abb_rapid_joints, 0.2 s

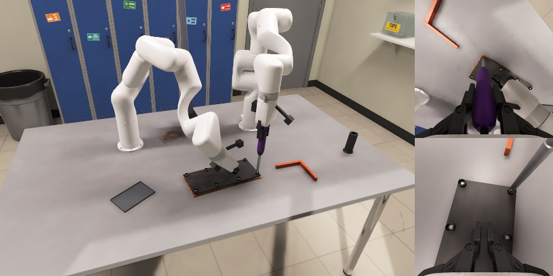R joints 67 31 -32 119 79 50 52, 433 67 44, -16 60 -79, 97 26 0, 10. L joints 27 -7 -5 124 -1 63 60, 465 168 230, 1 0 -100, 61 -79 1, 30. Camera 1318 -363 816, -80 28 -54, 32 95 2
T_ROB_R: MoveAbsJ [66.8,31.0,-32.2,118.6,79.3,50.4,52.0], vmax, fine, tool0;
T_ROB_R: g_MoveTo 10.0;
T_ROB_L: MoveAbsJ [26.9,-6.5,-4.9,123.8,-0.6,62.6,60.2], vmax, fine, tool0;
T_ROB_L: g_MoveTo 29.6;

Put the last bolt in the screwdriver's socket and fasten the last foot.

T_ROB_R: MoveAbsJ [66.8,31.0,-32.2,118.6,79.4,50.4,52.0], vmax, fine, tool0;
T_ROB_L: MoveAbsJ [26.9,-6.5,-4.9,124.0,-0.6,62.3,60.3], vmax, fine, tool0;
T_ROB_L: g_MoveTo 0.0;
